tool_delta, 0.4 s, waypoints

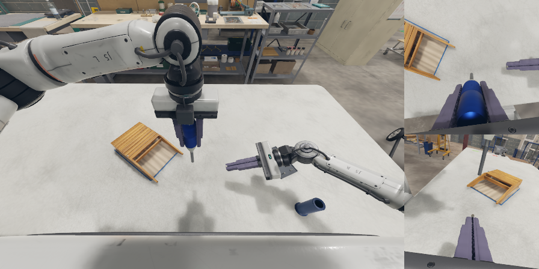R 108 501 227, -89 45 1, -2 -6 100, 2. L -34 324 227, -1 100 0, 100 1 -1, 37. Base. Head 0 52. Camera 598, 0 79 62, 100 0 0

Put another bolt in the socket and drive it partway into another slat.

R536494540499526506499 L486562487499500501463 B500500500 E500501
